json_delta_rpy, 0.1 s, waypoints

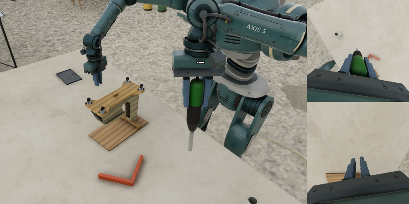R 464 -404 122, -1 0 -100, -91 -41 1, 14. L 510 264 424, 7 12 -99, 82 -58 -1, 34. Base. Camera 896 612 800, -48 -64 -60, -80 60 0

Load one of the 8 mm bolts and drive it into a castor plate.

{"right": {"position": {"x": 1.2, "y": -7.9, "z": -30.4}, "rotation": {"roll": 0.0, "pitch": 0.1, "yaw": -30.5}, "grip": 0.10}, "left": {"position": {"x": -0.5, "y": -0.3, "z": 1.7}, "rotation": {"roll": 0.0, "pitch": -0.2, "yaw": 0.0}, "grip": 0.00}, "base": {"forward": 0.0, "left": 0.4, "turn_left": 0.0}}
